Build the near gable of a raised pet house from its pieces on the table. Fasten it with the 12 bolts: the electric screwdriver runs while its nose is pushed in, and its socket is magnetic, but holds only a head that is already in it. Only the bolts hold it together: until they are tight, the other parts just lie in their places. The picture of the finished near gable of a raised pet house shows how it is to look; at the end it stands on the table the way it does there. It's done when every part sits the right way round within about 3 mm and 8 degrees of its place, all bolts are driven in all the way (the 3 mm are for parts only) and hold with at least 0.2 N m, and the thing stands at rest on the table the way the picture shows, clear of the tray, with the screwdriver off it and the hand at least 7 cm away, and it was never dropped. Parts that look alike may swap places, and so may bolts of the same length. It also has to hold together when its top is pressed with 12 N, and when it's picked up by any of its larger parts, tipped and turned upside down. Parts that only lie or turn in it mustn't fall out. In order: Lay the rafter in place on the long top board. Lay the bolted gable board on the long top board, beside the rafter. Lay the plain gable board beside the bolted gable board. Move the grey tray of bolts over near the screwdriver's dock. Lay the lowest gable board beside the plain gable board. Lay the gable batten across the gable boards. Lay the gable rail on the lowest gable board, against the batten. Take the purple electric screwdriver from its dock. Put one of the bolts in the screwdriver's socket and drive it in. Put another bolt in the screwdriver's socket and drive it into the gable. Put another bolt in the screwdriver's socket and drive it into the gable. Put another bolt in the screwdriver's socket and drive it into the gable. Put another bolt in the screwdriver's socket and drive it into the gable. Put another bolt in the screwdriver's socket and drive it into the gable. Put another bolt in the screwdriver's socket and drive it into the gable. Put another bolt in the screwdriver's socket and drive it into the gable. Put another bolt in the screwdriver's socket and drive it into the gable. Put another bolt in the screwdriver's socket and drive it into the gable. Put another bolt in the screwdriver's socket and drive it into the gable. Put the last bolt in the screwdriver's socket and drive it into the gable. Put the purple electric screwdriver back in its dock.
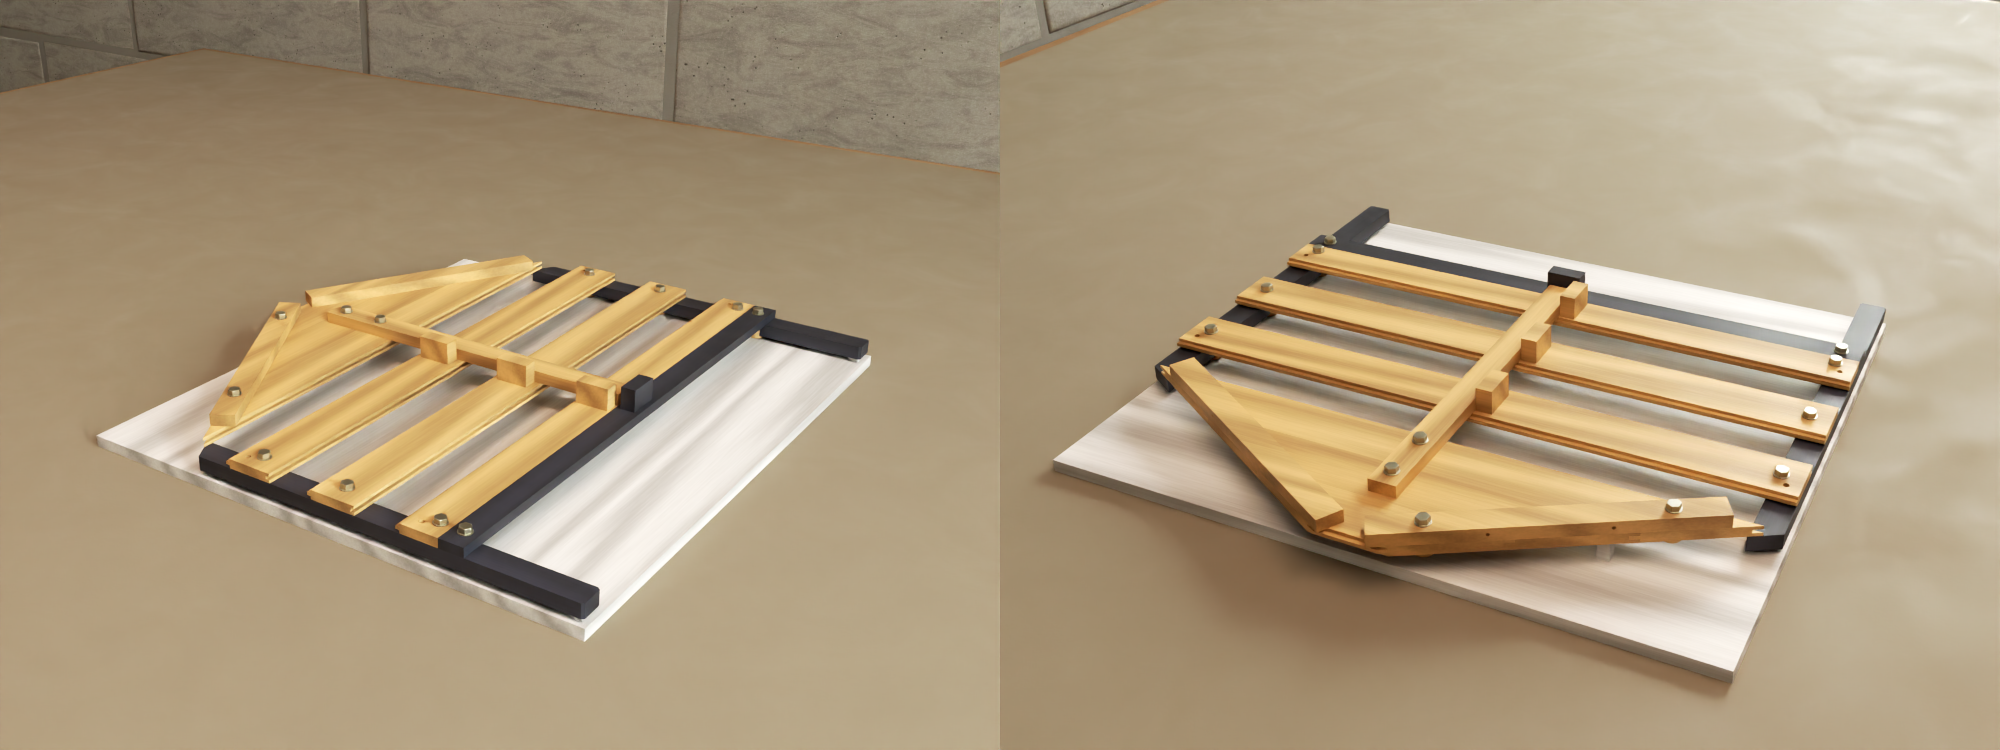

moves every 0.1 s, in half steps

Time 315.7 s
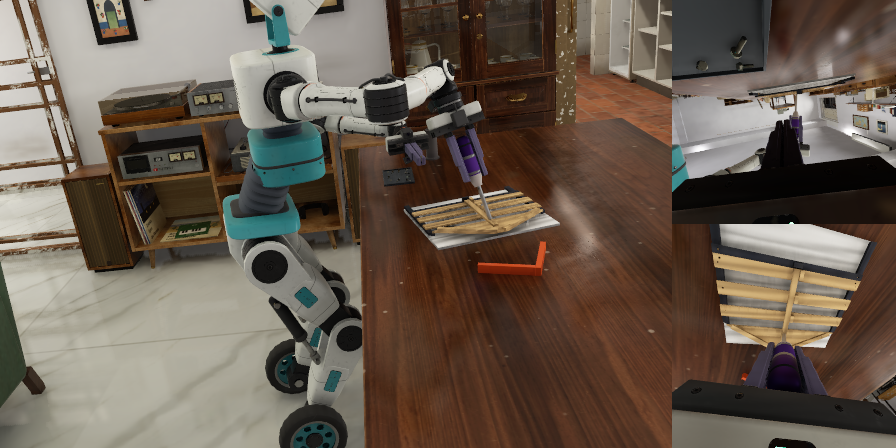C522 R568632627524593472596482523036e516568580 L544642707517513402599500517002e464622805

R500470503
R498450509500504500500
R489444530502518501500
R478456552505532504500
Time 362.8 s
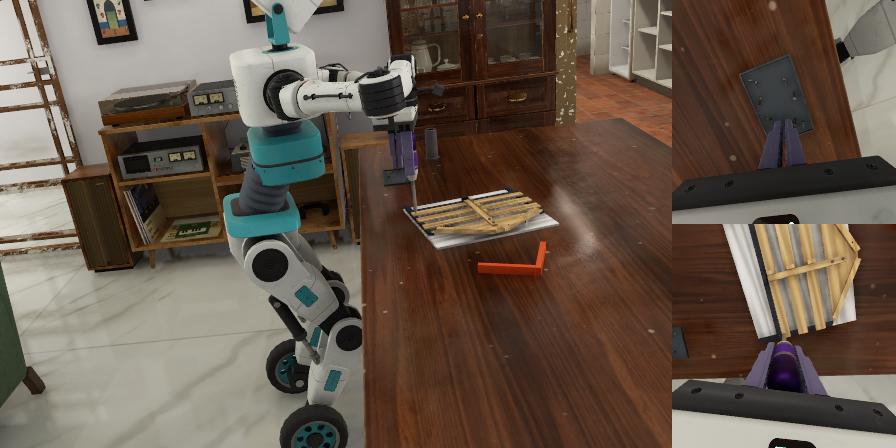C522 R531631651500600500481500402036e514564578 L528658753500600500403500523006e482591812

hold
hold
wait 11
R500502500 L500504500
R501504498 L499508502500498500500
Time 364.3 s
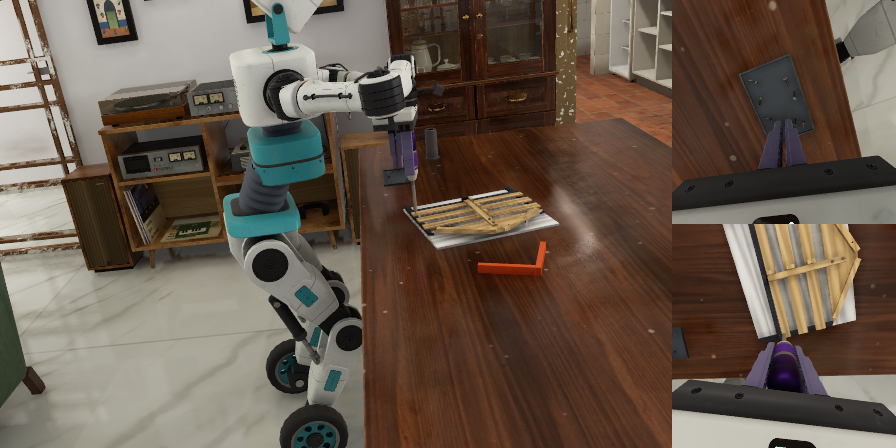C522 R531631651500600500481500402036e514564578 L528659753500600500403500523006e482591812

R500508497 L499508502
R500512500 L500508500
R500510500 L501508498
L501506498
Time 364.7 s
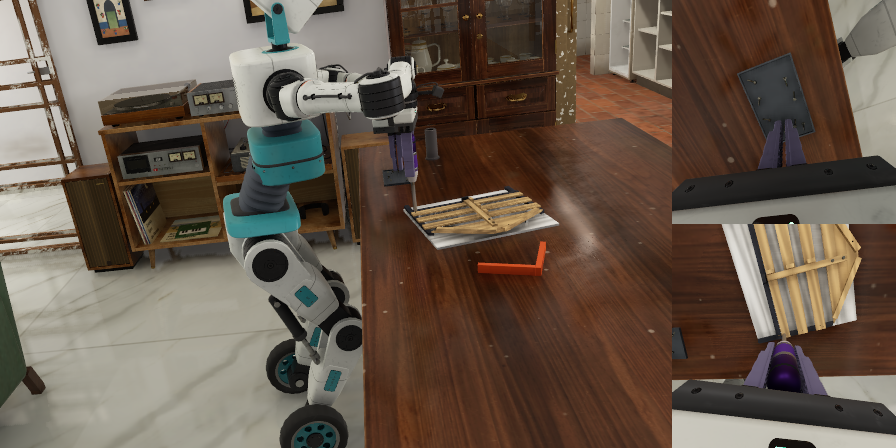C522 R531632650500600500481500402036e513564578 L528660753500600500403500523006e482592812

L500504500
R501508498 L500504500
R500508500 L499504502
L500506500
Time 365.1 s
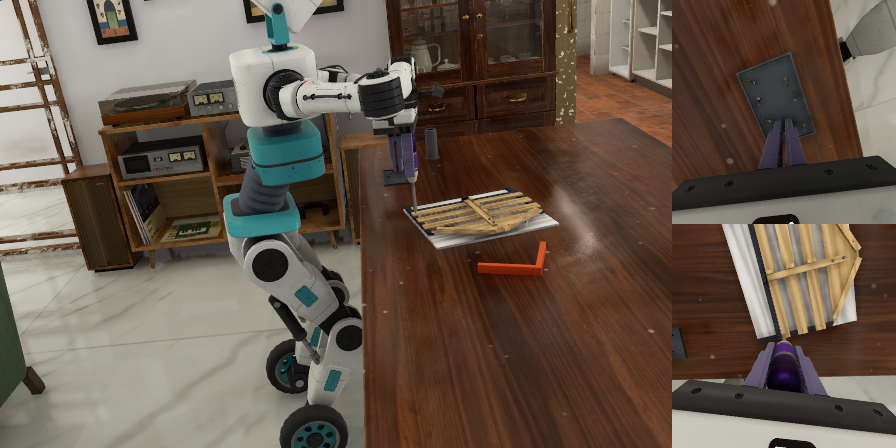C522 R531632650500600500481500402036e513565578 L528661753500600500403500523006e482592812

L502506501
L503504500
R500508500 L501504498
L498506499
